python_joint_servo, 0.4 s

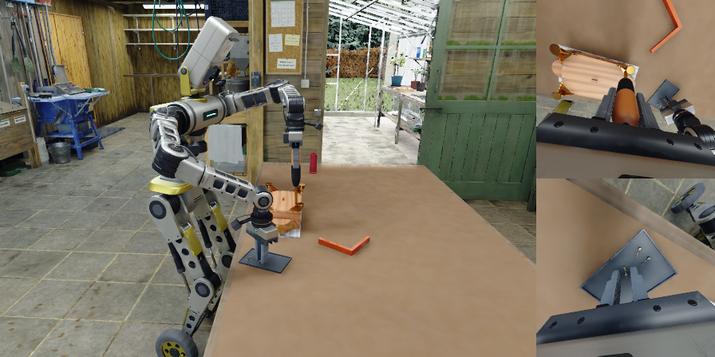R joints 74 54 -102 84 -97 65 -24, 458 -329 17, 0 0 -100, -84 55 0, 18. L joints 106 0 -102 68 -72 81 82, 486 -63 261, 6 -6 -100, 29 -95 8, 34. Torso joints 413. Base. Camera 850 -1301 646, -34 88 -32, 93 36 0
right.servo_j([1.298, 0.946, -1.785, 1.473, -1.697, 1.130, -0.421])
right.gripper.move(0.018)
left.servo_j([1.846, 0.003, -1.775, 1.184, -1.264, 1.413, 1.437])
left.gripper.move(0.034)
torso.move(0.413)
base.move(0.000, 0.000, 0.000)

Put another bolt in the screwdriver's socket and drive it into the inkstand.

right.servo_j([1.309, 0.972, -1.780, 1.493, -1.692, 1.144, -0.430])
left.servo_j([1.831, 0.000, -1.785, 1.182, -1.271, 1.401, 1.435])
left.gripper.move(0.024)
